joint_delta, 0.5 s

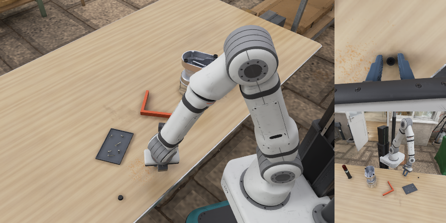R joints 18 19 139 -49 28 126, 368 -184 780, -6 -35 -93, -99 16 0, 28. Torso joints 380. Base. Camera 508 372 1679, -19 -65 -74, -96 27 1

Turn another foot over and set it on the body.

R523497494578481404500 B500500500
